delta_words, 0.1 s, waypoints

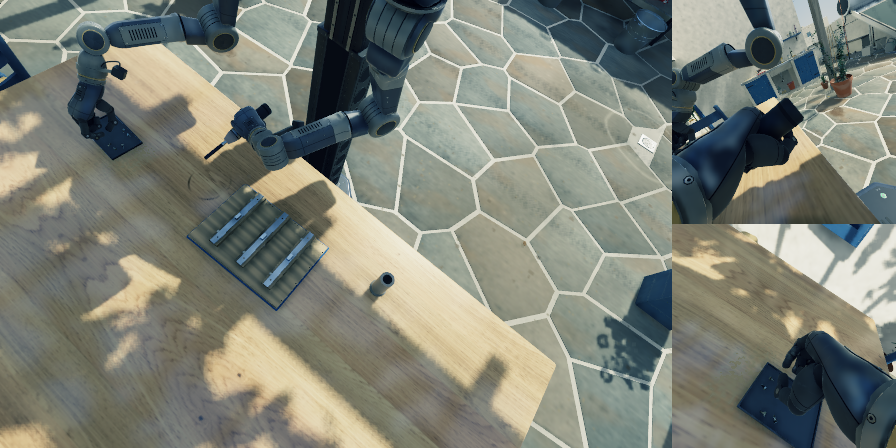R -493 843 622, 18 98 -12, -56 0 -83, 1, tips 17 35 106, 18 59 108, 6 43 74, -10 40 66, -21 39 59. L -112 845 712, -8 86 50, 62 44 -65, 0, tips 36 -64 103, 20 -35 71, 5 -34 71, -9 -30 68, -21 -29 67. Base. Camera 907, 15 89 42, 99 -17 0

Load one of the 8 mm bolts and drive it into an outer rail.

R down 7 near 4 tipaway 0 close 1t500500500i501501500m500500501r500500500l500500500 L up 1 tipaway 0t498490494i501492484m499491485r499490482l499489477 B500500500
